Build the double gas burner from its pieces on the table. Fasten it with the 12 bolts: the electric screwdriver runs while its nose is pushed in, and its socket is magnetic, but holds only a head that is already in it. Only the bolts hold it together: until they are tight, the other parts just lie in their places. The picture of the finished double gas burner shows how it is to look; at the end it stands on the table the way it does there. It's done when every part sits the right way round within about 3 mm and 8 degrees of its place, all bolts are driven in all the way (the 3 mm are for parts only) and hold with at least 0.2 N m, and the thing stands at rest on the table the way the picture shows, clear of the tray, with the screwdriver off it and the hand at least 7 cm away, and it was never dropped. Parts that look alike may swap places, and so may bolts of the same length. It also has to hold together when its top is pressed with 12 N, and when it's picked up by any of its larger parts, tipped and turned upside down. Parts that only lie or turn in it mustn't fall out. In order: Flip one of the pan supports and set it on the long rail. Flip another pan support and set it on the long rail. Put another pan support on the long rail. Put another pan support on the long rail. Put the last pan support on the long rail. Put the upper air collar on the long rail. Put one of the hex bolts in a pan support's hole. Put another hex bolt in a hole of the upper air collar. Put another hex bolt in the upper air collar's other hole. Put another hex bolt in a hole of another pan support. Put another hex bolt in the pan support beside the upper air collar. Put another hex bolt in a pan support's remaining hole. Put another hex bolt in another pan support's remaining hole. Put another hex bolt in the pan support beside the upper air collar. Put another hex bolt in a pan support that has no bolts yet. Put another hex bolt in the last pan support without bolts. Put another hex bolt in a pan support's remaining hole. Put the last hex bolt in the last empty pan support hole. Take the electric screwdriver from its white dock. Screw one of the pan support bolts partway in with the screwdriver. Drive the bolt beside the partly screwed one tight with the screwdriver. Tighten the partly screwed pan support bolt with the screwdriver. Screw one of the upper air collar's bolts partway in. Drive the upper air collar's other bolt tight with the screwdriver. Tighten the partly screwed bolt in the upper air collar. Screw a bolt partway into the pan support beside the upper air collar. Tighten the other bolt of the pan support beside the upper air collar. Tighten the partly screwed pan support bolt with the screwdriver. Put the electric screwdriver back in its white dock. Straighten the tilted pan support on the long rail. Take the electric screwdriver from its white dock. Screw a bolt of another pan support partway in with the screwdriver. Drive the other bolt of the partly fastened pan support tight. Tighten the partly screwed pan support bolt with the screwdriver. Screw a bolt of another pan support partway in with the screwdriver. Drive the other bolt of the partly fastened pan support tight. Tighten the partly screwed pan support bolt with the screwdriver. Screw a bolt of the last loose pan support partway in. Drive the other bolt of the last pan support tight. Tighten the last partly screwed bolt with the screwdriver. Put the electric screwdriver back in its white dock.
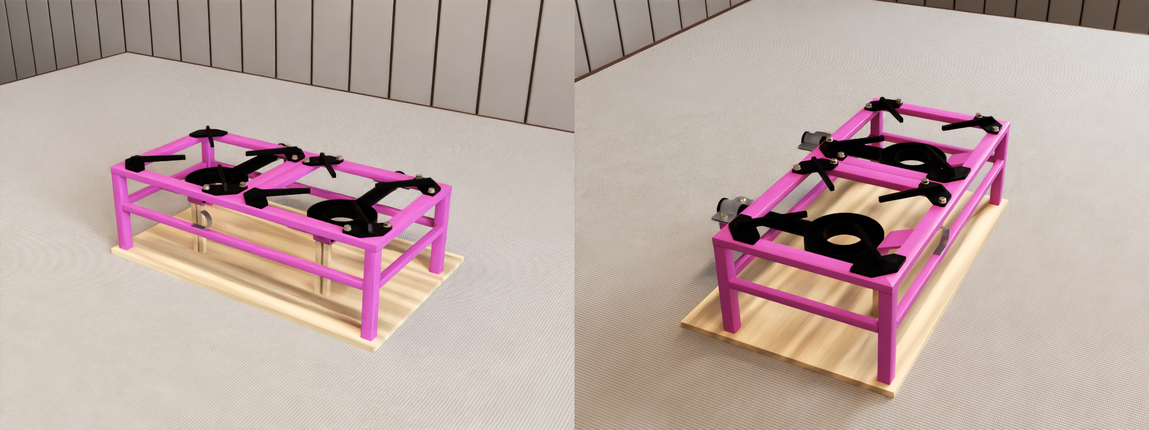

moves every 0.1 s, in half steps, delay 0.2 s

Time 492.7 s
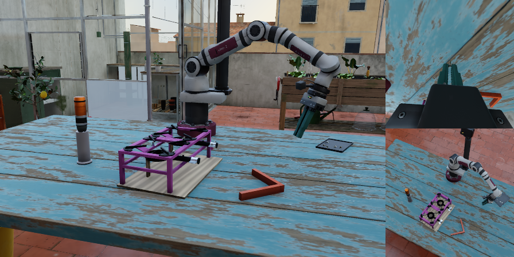C514 R590568520462593497528508404006

R407486437493502527500
R407486437493502527500
R411484438493502527500
R413482442493502527500
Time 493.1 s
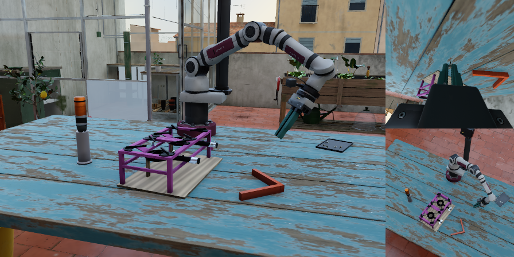C514 R570565506446584495525510404006

R411482442493502527500
R409484443493500527500
R409484445493500527500
R411484444491498527500
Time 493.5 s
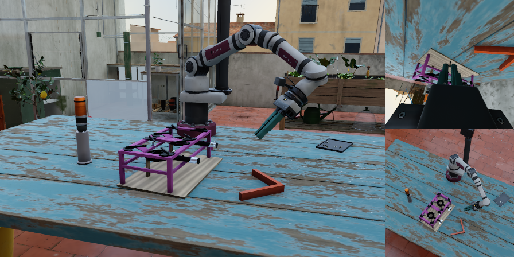C514 R550561493431572493521510403006

R410484439491498527500
R410486434493496525500
R414490431492494523500
R418488432489494520500
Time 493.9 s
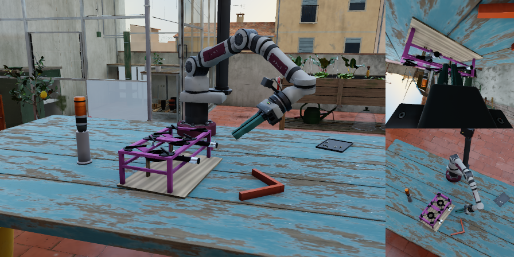C514 R530558481419557489519509402006

R420484431488492518500
R419482429490490517500
R418484430490490517500
R419488429490490517500
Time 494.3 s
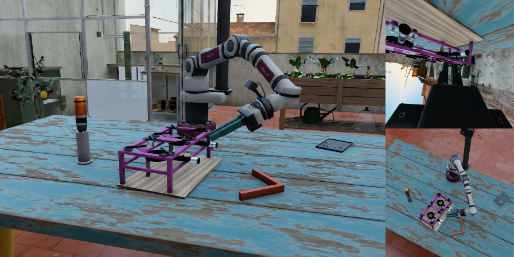C514 R512555466412544482523506403006

R421490429492490517500
R433496440494492514500
R451504458495494510500
R470506475496494507500
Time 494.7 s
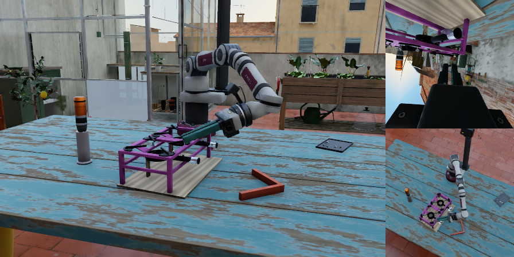C514 R495552452409533475527504404006

hold
R499502496
hold
hold
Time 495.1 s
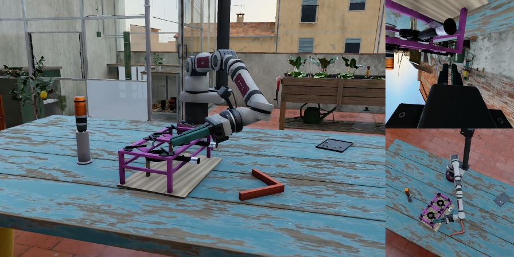C514 R490553447408528472530503405006

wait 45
R493500498
R478500496
R471500494
R476500495
